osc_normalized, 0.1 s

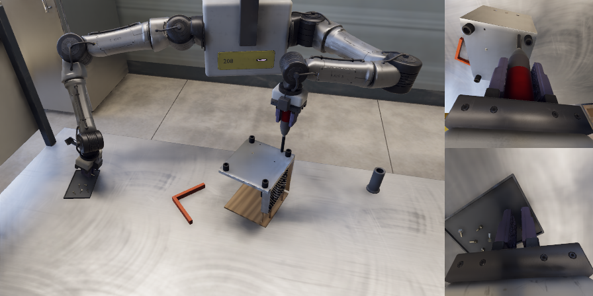R 260 -623 21, -13 -32 -94, -92 38 -1, 12. L 390 95 326, 0 0 -100, 59 81 0, 34. Base. Camera 1281 -154 960, -77 4 -64, 6 100 -1

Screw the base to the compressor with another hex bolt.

[0.000, 0.000, 0.000, 0.003, 0.002, 0.001, 1.00, 0.000, 0.000, -0.003, 0.000, 0.000, 0.000, 1.00, 0.000, 0.000, 0.000]
